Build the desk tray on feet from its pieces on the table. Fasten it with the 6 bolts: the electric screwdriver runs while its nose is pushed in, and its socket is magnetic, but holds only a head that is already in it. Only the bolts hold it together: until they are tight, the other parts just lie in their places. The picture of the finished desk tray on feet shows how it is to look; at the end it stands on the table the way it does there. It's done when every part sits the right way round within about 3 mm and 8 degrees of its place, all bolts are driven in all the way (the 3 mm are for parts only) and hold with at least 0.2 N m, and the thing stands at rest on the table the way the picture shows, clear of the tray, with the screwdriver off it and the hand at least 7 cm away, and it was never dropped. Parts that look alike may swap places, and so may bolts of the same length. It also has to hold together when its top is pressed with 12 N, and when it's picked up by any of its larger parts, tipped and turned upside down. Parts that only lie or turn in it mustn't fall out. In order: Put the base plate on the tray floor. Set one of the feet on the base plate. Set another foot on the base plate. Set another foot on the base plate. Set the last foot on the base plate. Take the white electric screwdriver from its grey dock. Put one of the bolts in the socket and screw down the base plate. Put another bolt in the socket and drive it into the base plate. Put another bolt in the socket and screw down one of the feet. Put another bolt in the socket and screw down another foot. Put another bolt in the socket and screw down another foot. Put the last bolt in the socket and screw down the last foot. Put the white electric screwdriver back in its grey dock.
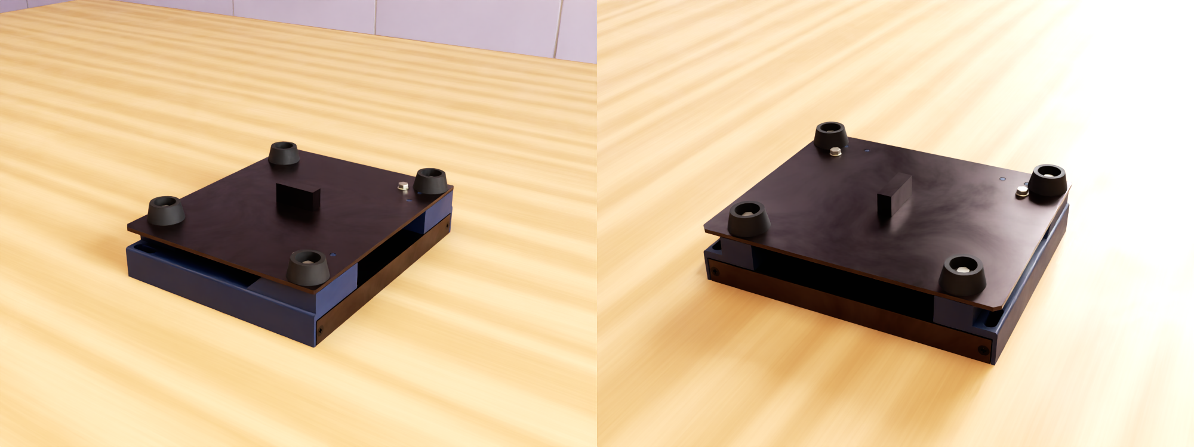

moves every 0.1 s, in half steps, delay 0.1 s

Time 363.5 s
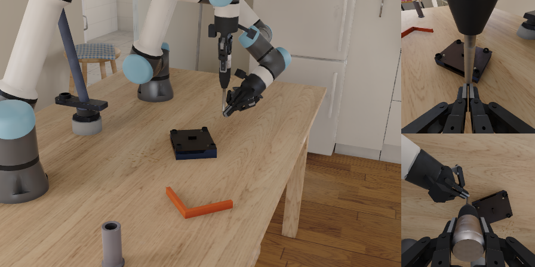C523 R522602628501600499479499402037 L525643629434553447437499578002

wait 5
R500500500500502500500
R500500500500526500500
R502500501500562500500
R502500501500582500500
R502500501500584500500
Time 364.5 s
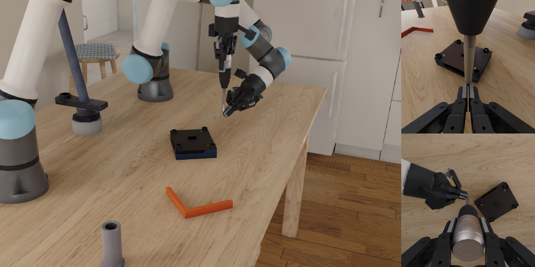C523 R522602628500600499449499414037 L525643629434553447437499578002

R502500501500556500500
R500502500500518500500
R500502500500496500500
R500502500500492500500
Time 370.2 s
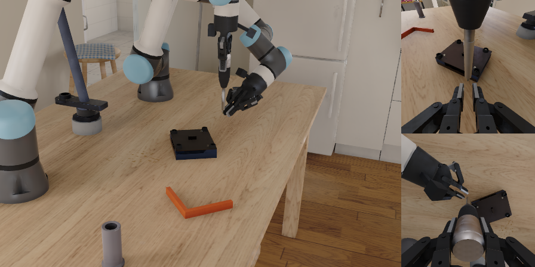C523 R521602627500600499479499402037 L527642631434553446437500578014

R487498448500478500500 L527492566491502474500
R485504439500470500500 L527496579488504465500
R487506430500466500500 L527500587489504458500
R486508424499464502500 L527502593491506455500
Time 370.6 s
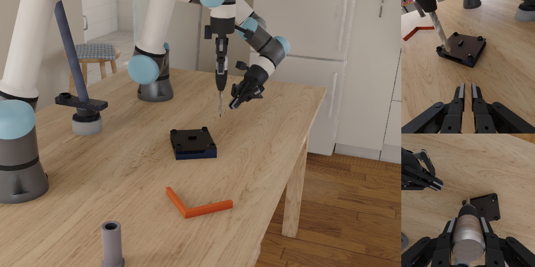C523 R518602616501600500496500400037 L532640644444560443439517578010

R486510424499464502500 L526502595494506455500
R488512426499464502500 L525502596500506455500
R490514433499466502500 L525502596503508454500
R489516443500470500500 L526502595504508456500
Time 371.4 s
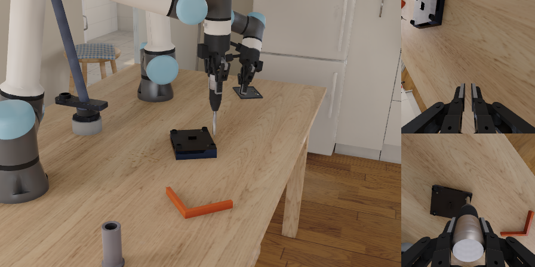C523 R513609590500600500541500409037 L544641686486583446472550582010

L526504597522508463500
R500498500 L526506595525510466500
L528510596526510467500
L526514597528508471500
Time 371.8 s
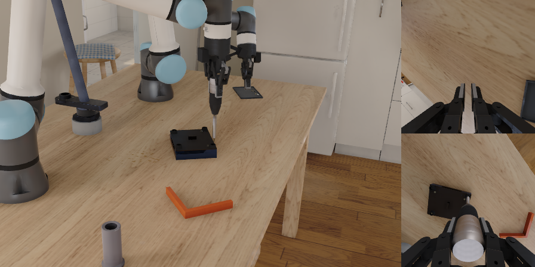C523 R513611589500600500542500409037 L550642707506590458491543590010

L526520597529508473500
L525524593531508474500
L523532595533506478500
L520536589533506481500
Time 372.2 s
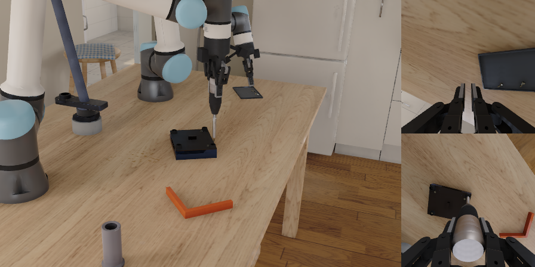C523 R513611589500600500541500409037 L556646728523594475505524597010

L520534581530504481500
L519528567526502486500
L513522549519502490500
L511514530514502493500
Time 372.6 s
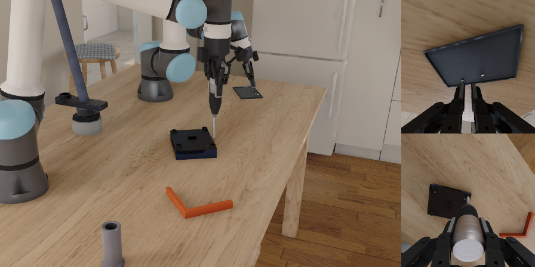C523 R513611589500600500541500409037 L560653746534594494510503599010

L505506515
hold
hold
hold
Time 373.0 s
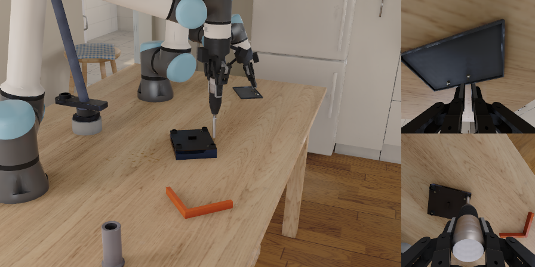C523 R513611589500600500541500409037 L561655750537593499511497599010

hold
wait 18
L501502498500498500500
L506506500501494498500
L507508501503490500500
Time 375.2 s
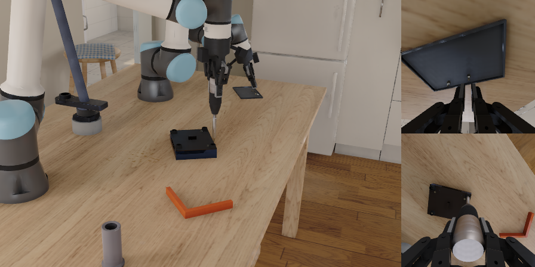C523 R513611589500600500541500409037 L561655750537593499510497599010

L507510501502490501500
L506510500500494500500
L502510501
L502510501
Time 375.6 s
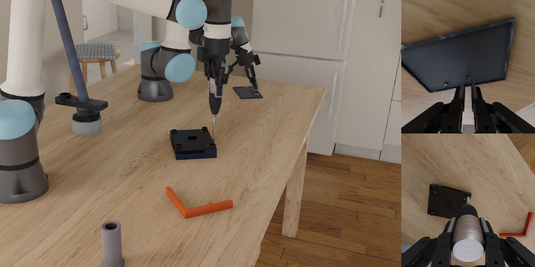C523 R513611589500600500541500409037 L563658750537593502504496600010

L500510500
L500510500
L500510500
L500500500
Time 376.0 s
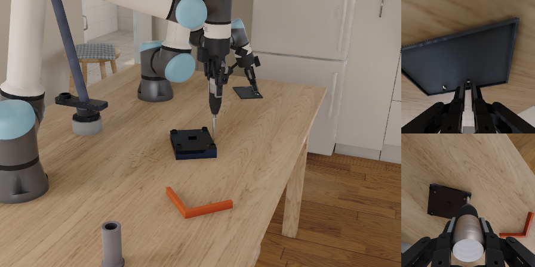C523 R513611589500600500541500409037 L563659750537593502504496600010

hold
hold
hold
hold
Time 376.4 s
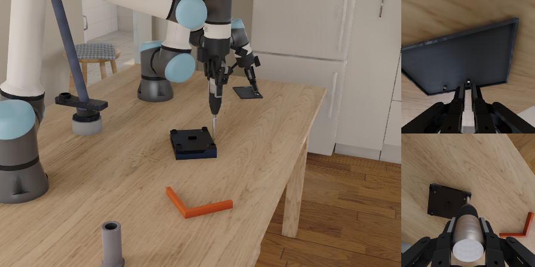C523 R513611589500600500541500409037 L563659750537593502504496600010

hold
L500500500500500500490
hold
hold
hold
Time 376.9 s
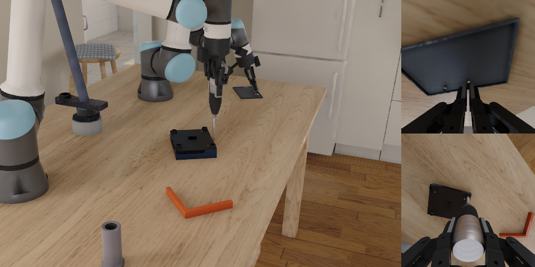C523 R513611589500600500541500409037 L563659750537593502504496600002

hold
hold
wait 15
R498504499
R496512499
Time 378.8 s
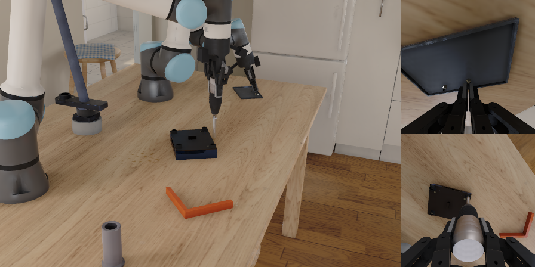C523 R513611589500600500541500409037 L563659750537593502504496600002

R496514499
R498512499
R498506499
hold
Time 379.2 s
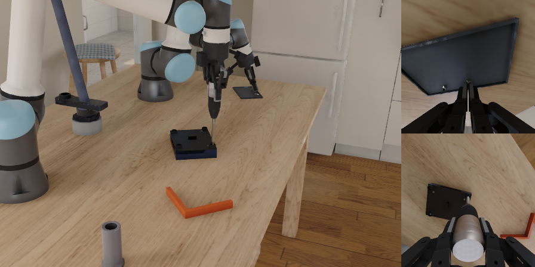C523 R513614589500600500541500409037 L563659750537593502504496600002

hold
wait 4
R500500500
hold
R500502500
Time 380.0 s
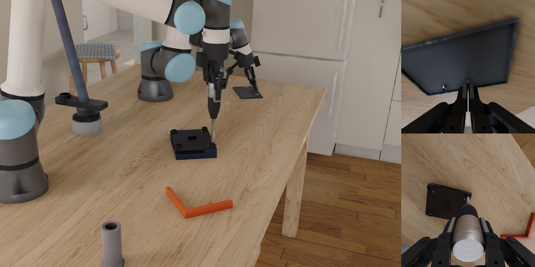C523 R512614589500600500541500409037 L563659750537593502504496600002

R500502500
R500502500
R500502500
R500502500
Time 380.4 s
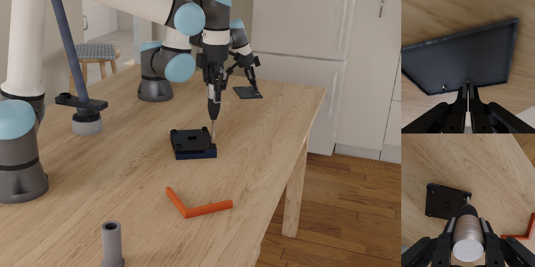C523 R512615589500600500541500409037 L563659750537593502504496600002

R500502500
hold
hold
hold
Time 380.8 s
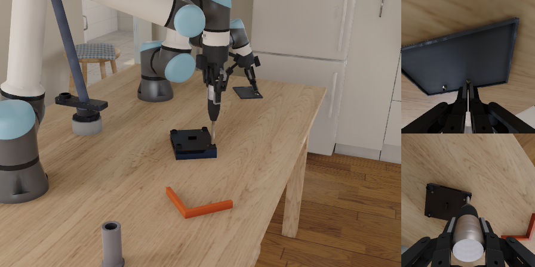C523 R512616589500600500541500409037 L563659750537593502504496600002

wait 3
R500502500
R500508500
R500512500
R500512500
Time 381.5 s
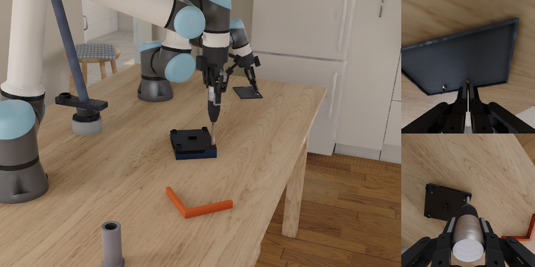C523 R513617589500600500541500409037 L563659750537593502504496600002

R500514500
hold
R500510500
hold
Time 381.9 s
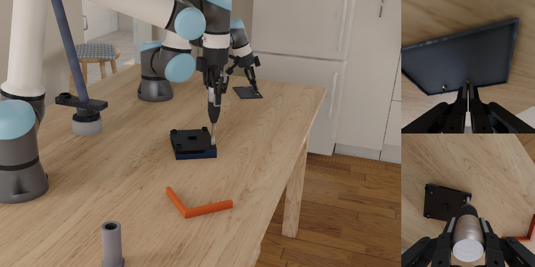C523 R513617589500600499541500409037 L563659750537593502504496600002

hold
hold
hold
R498512499
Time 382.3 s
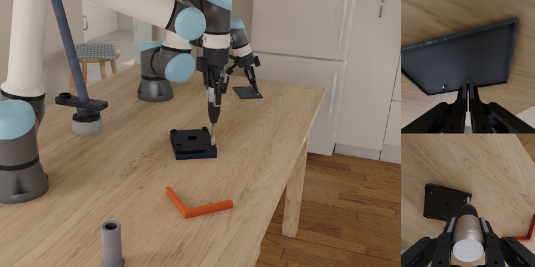C523 R513618589500600499541500409037 L563659750537593502504496600002

R498514499
hold
R499516502
hold
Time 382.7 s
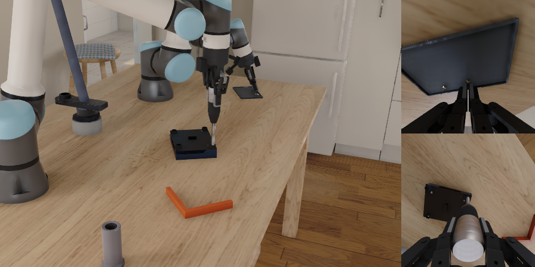C523 R513618589500600500542500409037 L563659750537593502504496600002

hold
R498514499
hold
R500516500
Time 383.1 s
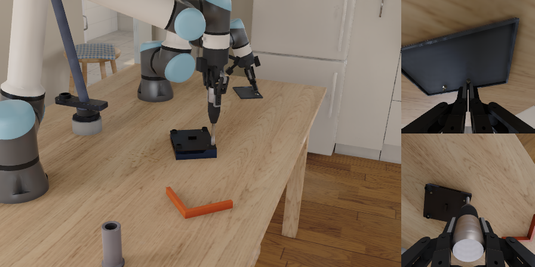C523 R513618589500600500542500409037 L563659750537593502504496600002

hold
hold
hold
hold
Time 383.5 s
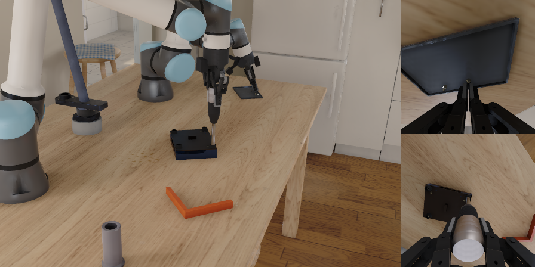C523 R513618589500600499542500409037 L563659750537593502504496600002

hold
hold
hold
hold
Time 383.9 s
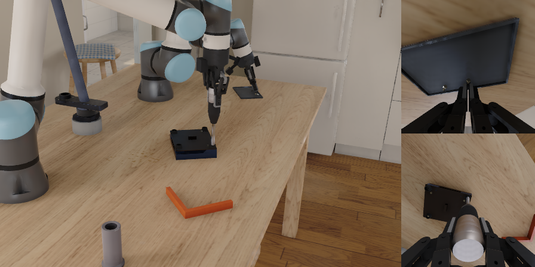C523 R513618589500600499542500409037 L563659750537593502504496600002

R498516499
hold
hold
hold
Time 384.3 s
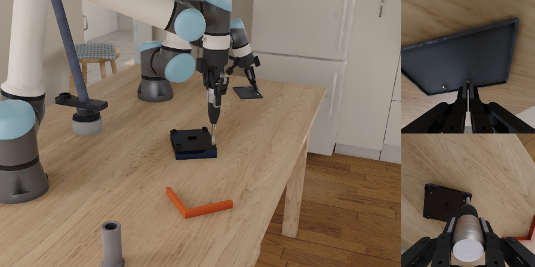C523 R513618589500600500542500409037 L563659750537593502504496600002

hold
hold
L498494499
L498484496
